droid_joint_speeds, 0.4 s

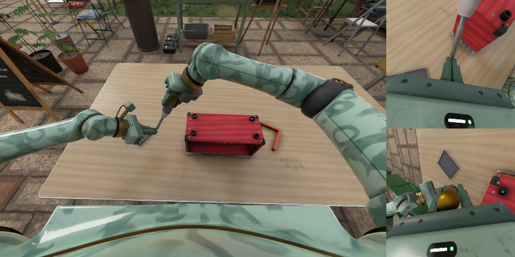R joints 82 18 -78 96 102 -72 78, 475 87 245, 6 61 -79, 30 -76 -57, 34. L joints 57 66 -79 123 -125 39 -15, 425 168 129, 34 -60 -72, -87 -49 -1, 2. Torso joints 330. Base. Head 0 57. Camera 139 0 592, 54 0 -84, 0 -100 0

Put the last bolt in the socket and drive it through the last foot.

[-0.16, 0.02, 0.16, -0.07, 0.11, 0.05, -0.85, 0.78, 0.00, 0.00, 0.00, 0.00, 0.00, 0.00, 0.00, 1.00, 0.000, 0.000, 0.000, 0.000, 0.00, 0.00]
